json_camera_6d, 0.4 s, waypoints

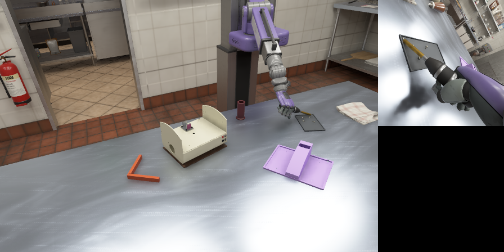R 472 -39 1302, -16 87 46, 45 48 -75, 0, tips 36 65 102, 19 31 76, 5 29 74, -8 26 69, -19 29 65. Base. Camera 711, -6 -84 -53
{"arm": {"position": [0.472, -0.039, 1.302], "rotation": [0.876, -0.085, 0.476, 0.455, 0.477, -0.752], "gripper": 0.000, "thumb": [0.036, 0.065, 0.102], "index": [0.019, 0.031, 0.076], "middle": [0.005, 0.029, 0.074], "ring": [-0.008, 0.026, 0.069], "little": [-0.019, 0.029, 0.065]}, "base": [0.000, 0.000, 0.000]}

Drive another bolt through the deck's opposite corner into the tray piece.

{"arm": {"position": [0.476, -0.039, 1.302], "rotation": [0.874, -0.088, 0.478, 0.458, 0.477, -0.750], "gripper": 0.000, "thumb": [0.034, 0.071, 0.098], "index": [0.020, 0.029, 0.052], "middle": [0.005, 0.029, 0.071], "ring": [-0.008, 0.029, 0.052], "little": [-0.015, 0.031, 0.062]}, "base": [0.000, 0.000, 0.000]}
